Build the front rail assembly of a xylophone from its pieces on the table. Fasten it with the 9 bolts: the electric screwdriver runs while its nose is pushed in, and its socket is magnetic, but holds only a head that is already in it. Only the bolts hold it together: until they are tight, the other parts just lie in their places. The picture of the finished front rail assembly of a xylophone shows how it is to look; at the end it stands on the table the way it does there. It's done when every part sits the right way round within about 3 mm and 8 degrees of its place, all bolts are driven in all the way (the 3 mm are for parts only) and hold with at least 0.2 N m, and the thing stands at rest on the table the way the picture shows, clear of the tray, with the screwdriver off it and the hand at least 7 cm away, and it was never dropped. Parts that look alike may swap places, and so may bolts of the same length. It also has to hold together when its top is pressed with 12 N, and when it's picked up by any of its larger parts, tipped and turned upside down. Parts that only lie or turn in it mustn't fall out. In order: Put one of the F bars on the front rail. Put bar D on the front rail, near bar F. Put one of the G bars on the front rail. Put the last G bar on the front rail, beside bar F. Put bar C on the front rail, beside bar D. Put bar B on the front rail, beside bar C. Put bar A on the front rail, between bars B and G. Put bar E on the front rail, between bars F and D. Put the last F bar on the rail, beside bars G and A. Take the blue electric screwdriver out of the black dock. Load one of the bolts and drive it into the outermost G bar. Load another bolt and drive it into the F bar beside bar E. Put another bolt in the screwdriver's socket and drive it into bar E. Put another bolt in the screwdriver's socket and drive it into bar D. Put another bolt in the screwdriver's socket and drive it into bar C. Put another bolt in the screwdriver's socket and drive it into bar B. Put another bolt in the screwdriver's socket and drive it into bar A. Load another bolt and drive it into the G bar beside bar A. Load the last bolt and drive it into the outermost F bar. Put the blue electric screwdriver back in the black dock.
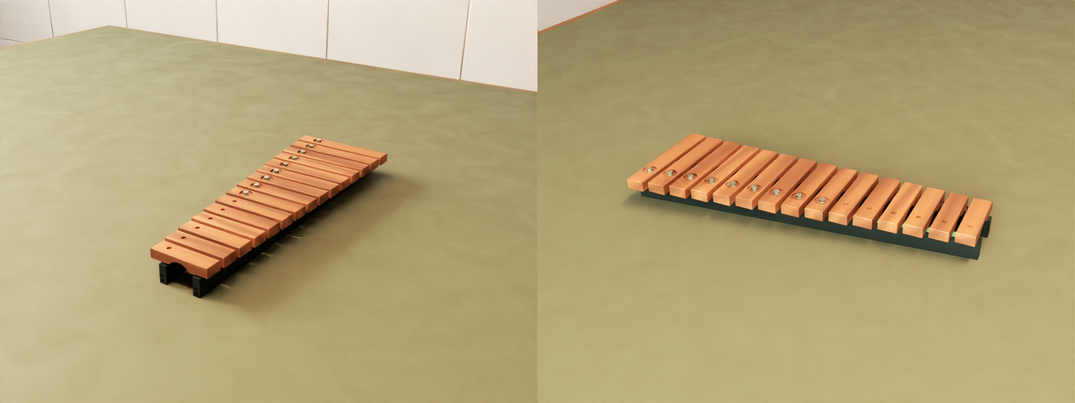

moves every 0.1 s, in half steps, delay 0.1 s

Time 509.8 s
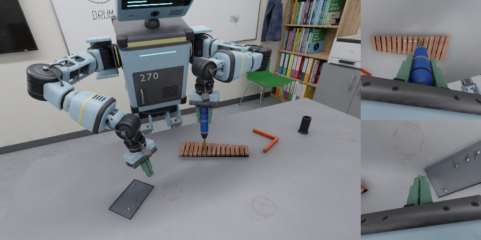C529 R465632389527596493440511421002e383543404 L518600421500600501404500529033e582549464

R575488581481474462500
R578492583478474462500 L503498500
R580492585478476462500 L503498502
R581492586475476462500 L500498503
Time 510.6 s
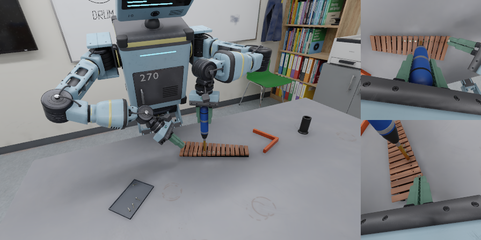C529 R498628423575565484476504403002e387572410 L517600422500600500404500529033e582549464

R545528513493496490500 L501498496
R534532500 L501500498
R526530494 L503500500
R518526496 L503500502
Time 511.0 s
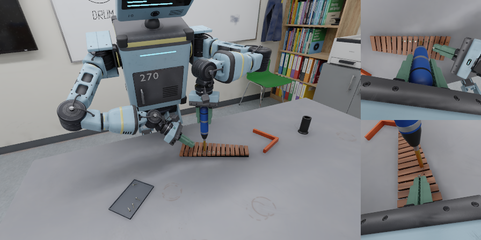C529 R507634425579559483479501402002e394580413 L518600421500600501404500529033e582549464

R511520498 L503500502
R506516499 L500500503
R500510500 L498500503
R498512499 L499500502
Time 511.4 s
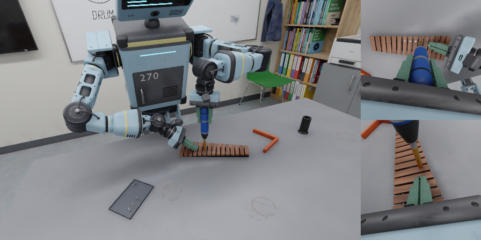C529 R510637425579558483479500402002e395582414 L518600422500600500404500529033e582549465

R498514499500500503500 L501500498
hold
hold
hold
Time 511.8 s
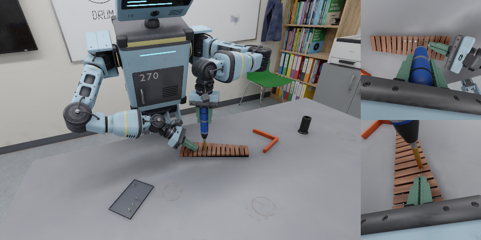C529 R510637425580558483479500402002e395582414 L518600422500600500404500529033e582549464

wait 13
L500502500
L500506500
L501512498
L501514498
L501512498
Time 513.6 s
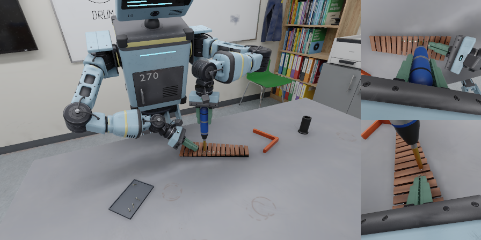C529 R510637425580558483479500402002e395582414 L518601422500600500404500529033e582549464

hold
hold
L500510500
hold
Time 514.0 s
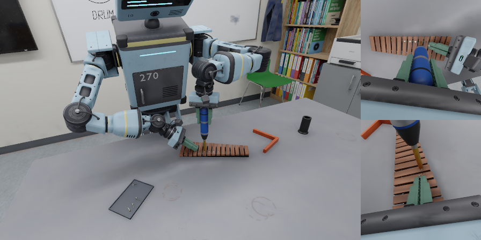C529 R510637425580558483479500402002e395582414 L518601422500600500404500529033e582549464

hold
L501510498
hold
hold
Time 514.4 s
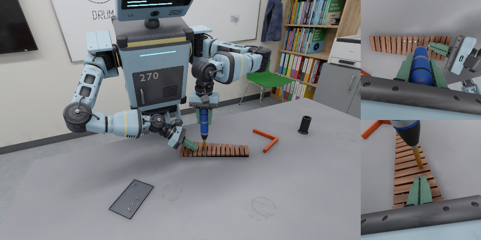C529 R510637425580558483479500402002e395582414 L518602422500600500404500529033e582550464

L500510500
hold
L501510498
L501512498
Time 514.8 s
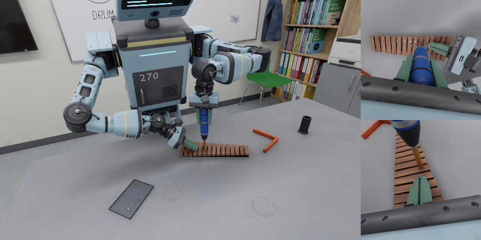C529 R510637425580558483479500402002e395582414 L518602422500600500404500529033e582550464

hold
hold
hold
hold
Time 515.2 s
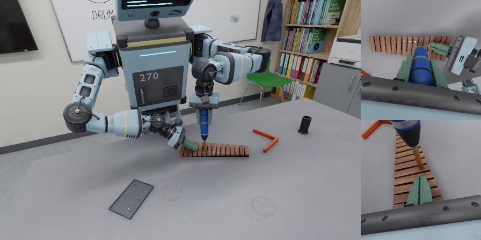C529 R510637425580558483479500402002e395582414 L518602422500600501404500529033e582550464

hold
hold
hold
hold
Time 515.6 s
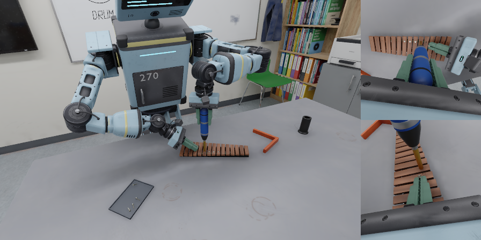C529 R510637425580558483479500402002e395582414 L518602422500600501404500529033e582550464

hold
L500510500
hold
hold
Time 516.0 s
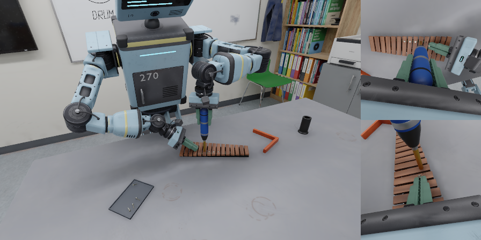C529 R510637425580558483479500402002e395582414 L518602422500600500404500529033e581550464

L502510501
hold
L501510498
L501512498
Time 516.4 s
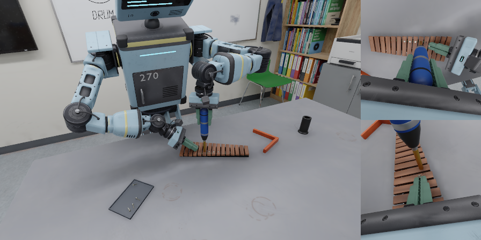C529 R510637425580558483479500402002e395582414 L518602422500600500404500529033e582550464

hold
hold
hold
hold
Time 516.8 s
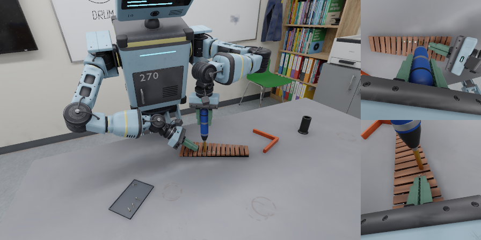C529 R510637425580558483479500402002e395582414 L518602422500600500404500529033e582550464

hold
L500512500
hold
hold
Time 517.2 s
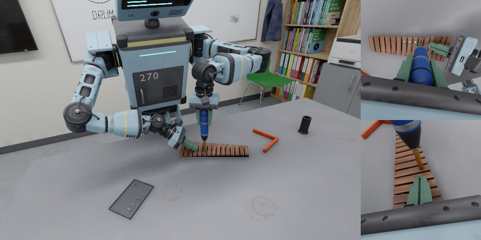C529 R510637425580558483479500402002e395582414 L518603422500600500404500529033e582550464

hold
hold
hold
hold
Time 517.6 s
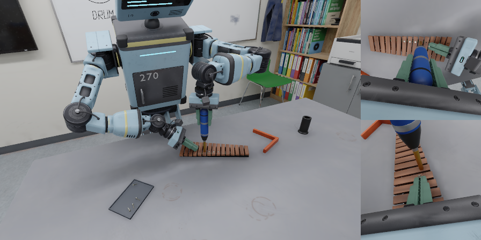C529 R510637425580558483479500402002e395582414 L518603422500600500404500528034e582550464

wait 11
L501510498
L501508498
L500502500
L500498500
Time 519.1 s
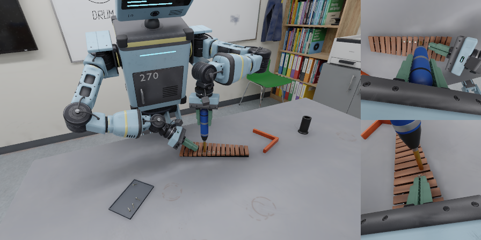C529 R510637425580558483479500402002e395582414 L518603422500600500404500529034e582550464

L500494500
L501488498
L501480498
R497512500 L500468500
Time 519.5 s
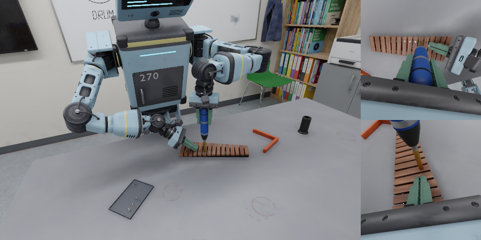C529 R510637425580558483479500402002e395582414 L518601422500600500404500529034e582549464

R497508500 L500458500
R494504501 L500446500e500466497
R489492502500500497500 L494440501
R482478502497500488500 L489440502
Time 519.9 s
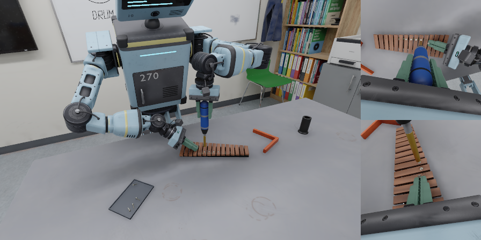C529 R509637425579558483479500402002e394581414 L518591422500600500404500529034e582543464

R475466504494500474500 L479452502
R466458503492500460500 L467462501
R466458503491500454500 L459472502
R470462501490500453500 L455478504
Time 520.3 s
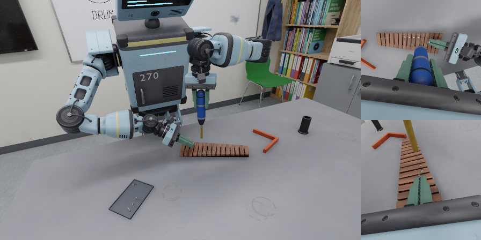C529 R503629425590539481479501402002e378591425 L512581422500600501404500529034e577539460

R481474499490500463500 L458482504
R495488496495500476500 L462484505
R508496496498502486500 L470488503
R511502495 L480492500
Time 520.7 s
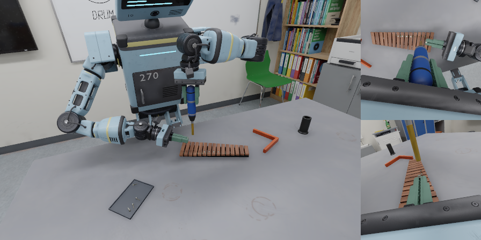C529 R501624425597516480479501402002e372602441 L503577423500600500404500529034e571537455

R508502499 L488494499
hold
hold
hold
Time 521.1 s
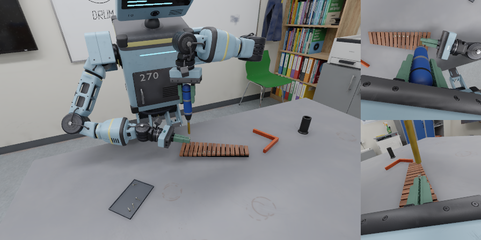C529 R502624425597514479479501402002e373603442 L501577423500600500404500529034e570536454

hold
hold
hold
hold
hold
hold
hold
hold
hold
hold
hold
L499498502
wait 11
L500500500
L502504501
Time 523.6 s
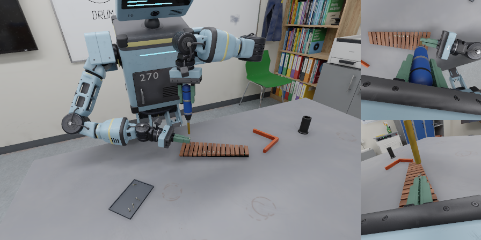C529 R502624425597514479479501402002e373603442 L501577423500600500404500529034e570536454

L502508504
L501516506
L500520507e505504504
Re501496491 L501518506
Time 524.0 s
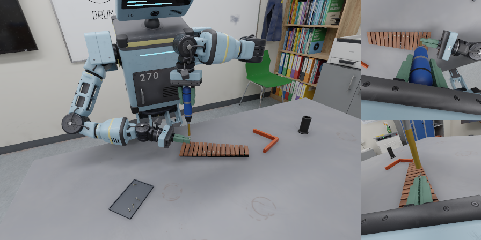C529 R502624425597514479479501402002e373603442 L501581424500600501404500529034e571538455

L500510503
L499508502
L500504500
L500502500
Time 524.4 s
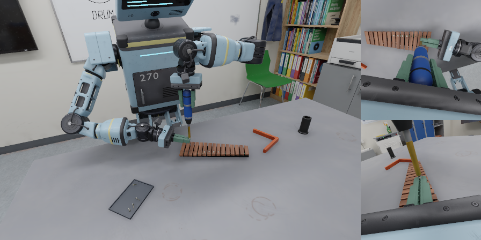C529 R502624425597514479478501402002e373603440 L501583424500600500404500529034e571539455

L500500500
L500500500
hold
L500500500
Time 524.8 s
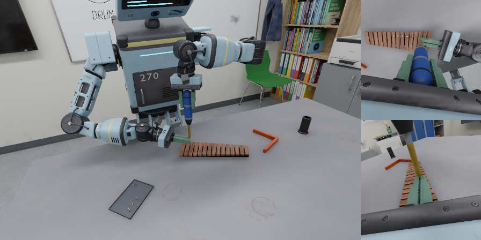C529 R502624425597514479479501402002e373603440 L501583424500600500404500529034e571539455

L502500501
R500500500
L500496503
L497496500
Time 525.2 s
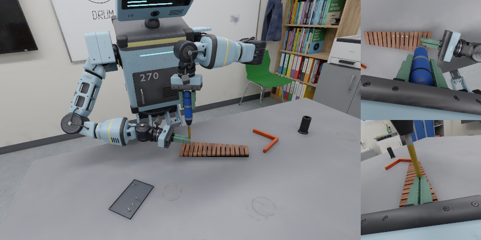C529 R502624425597514479479501402002e373603440 L502583424500600500404500529034e571540455

hold
L497498498
hold
L501498498
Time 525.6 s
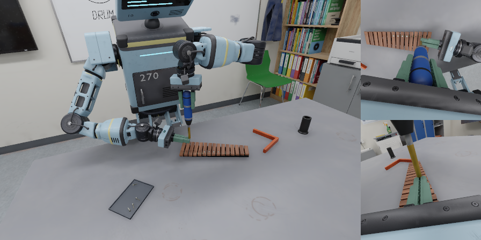C529 R502624425597514479478501402002e373603440 L501583424501600501404500529034e571539455

L504496498
hold
L501498498
hold
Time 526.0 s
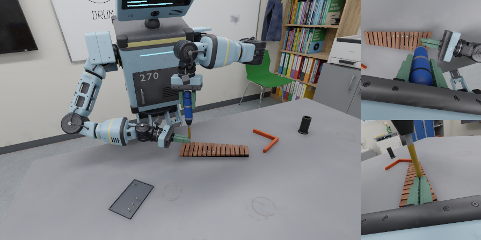C529 R502624425597514479478501402002e373603440 L502583424500600501404499529034e571540455

hold
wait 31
R500500500500498500515
R500500500500498500513
hold
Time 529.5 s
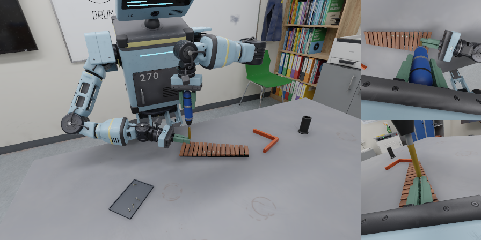C529 R502624425597514480479501402016e373603440 L502583424500600501404500529034e571540455

hold
hold
R494500501
R488498503
R479496502502502501500
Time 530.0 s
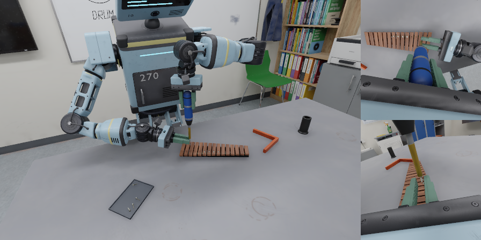C529 R501624425597514480479501402015e372602441 L502583424500600500404500529034e571540455

R472496502509504501500 L502498501
R466494493524506505500 L510504500
R462494480540510506500 L520510497
R466492468555514510500 L529514494
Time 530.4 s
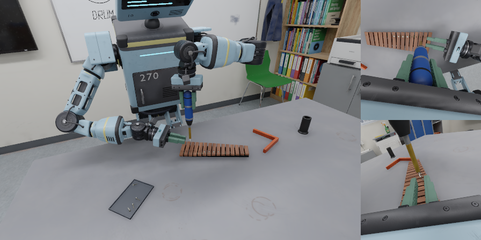C529 R495623424596519478475512404015e366596437 L503584424500600500404500529034e573540456

R471494462566518511500 L535518493
R471492455572522513500 L535524493
R470494453577526513500 L531528495
R468496452575532515500 L521526498
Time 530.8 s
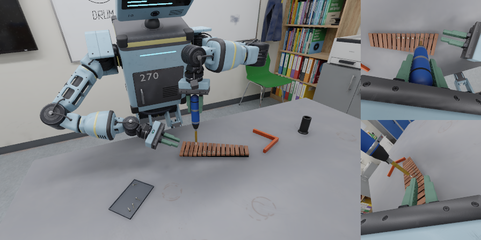C529 R488621415590538479460554426015e363580424 L510589422500600501404500529034e578544460

R470500453573536516500 L511524498
R469502451570540516500 L503518500
R466506448569546518500e505454476 L500512500
R466506451564548517500 L500504500
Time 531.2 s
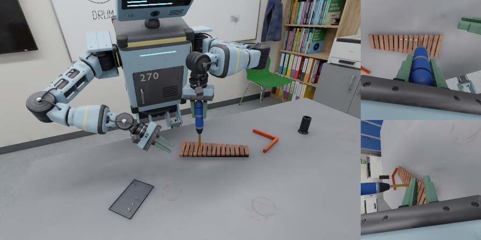C529 R481622404578559481438575477015e364567417 L512594422500600501404500529034e578546461

R468506455560550516503
R470504453557554517500
R466504451558558519494 L500498500
R465504450555562520500
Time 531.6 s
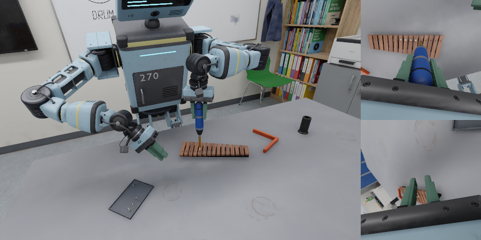C529 R474623393562577484432563537018e366562414 L512595422500600500404500529034e579546461

R465504450551566522493
R466508455545566523500e528486481
R467510457539566521500
R467516457535568523500
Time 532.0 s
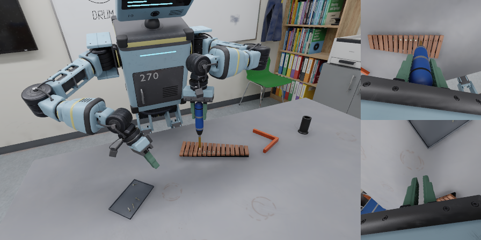C529 R466624383542590489455531584011e372560411 L512595422500600501404500529034e579547461

R467522454534572525500
R468524455528574526500e545496483
R469524458521572525503
R471526462517568525500
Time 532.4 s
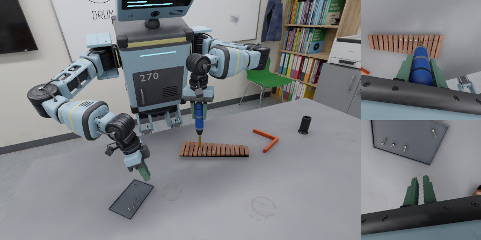C529 R459629373520598495503505600012e381559407 L512595422500600500404500529034e579546461

R471532465514566525495
R477534471510554520500
R482534480507536515500
R490530490503520510500
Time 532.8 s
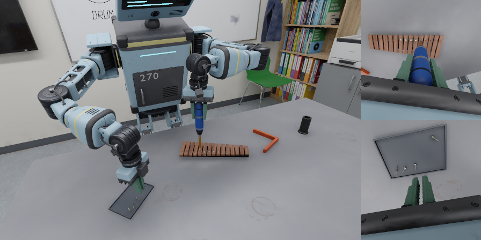C529 R454636366502600500546499589008e390562406 L513595422500600501404500529034e579546461

R496522495
R498514499500502500500
R500506500
hold
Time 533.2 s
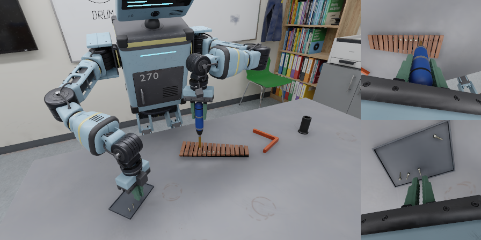C529 R453640365500600501551500586008e391564406 L512595422500600501404500529034e579546461

hold
hold
hold
hold
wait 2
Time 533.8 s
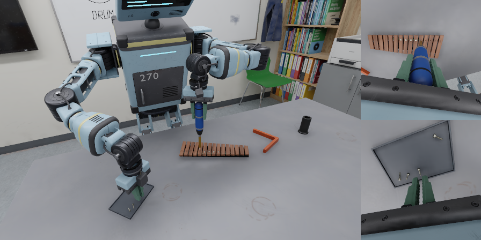C529 R453640365500600501551500586008e391564406 L512595422500600501404500529034e579546461

hold
hold
hold
hold
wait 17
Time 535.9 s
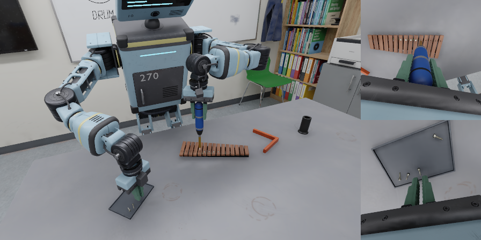C529 R453640365500600501551500586008e391564406 L512595422500600501404500529034e579546461

hold
hold
hold
hold
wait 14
